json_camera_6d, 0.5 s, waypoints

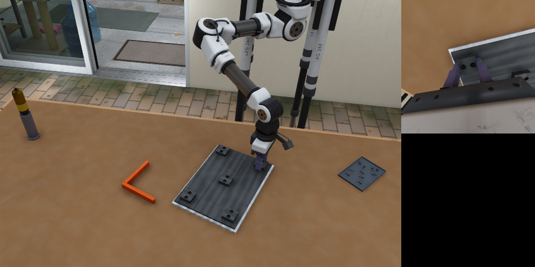R 210 101 1246, -1 77 64, -50 55 -67, 37. Base. Camera 1671, 1 -77 -64
{"arm": {"position": [0.210, 0.101, 1.246], "rotation": [0.868, 0.323, -0.376, -0.496, 0.553, -0.670], "gripper": 0.037}, "base": [0.000, 0.000, 0.000]}

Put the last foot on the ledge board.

{"arm": {"position": [0.209, 0.104, 1.247], "rotation": [0.869, 0.323, -0.376, -0.496, 0.553, -0.670], "gripper": 0.000}, "base": [0.000, 0.000, 0.000]}
